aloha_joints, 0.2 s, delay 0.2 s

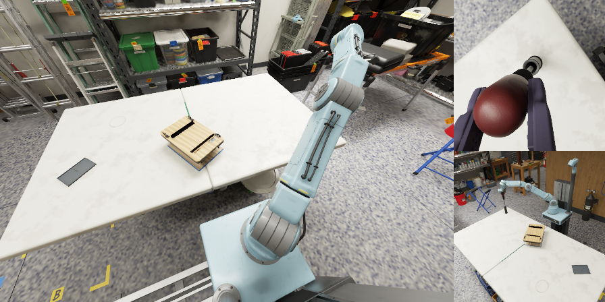R joints 54 53 21 34 -76 104 -140, 461 -581 331, -20 -44 -88, -91 42 -1, 34. Torso joints 468. Base. Camera 11 159 689, 59 -21 -78, -34 -94 0
[0.950, 0.921, 0.369, 0.598, -1.333, 1.809, -2.442, 0.48, 0.468, 0.000, 0.000, 0.000]

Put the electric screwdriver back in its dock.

[1.002, 0.915, 0.460, 0.767, -1.358, 1.680, -2.270, 0.35, 0.466, 0.000, 0.000, 0.000]
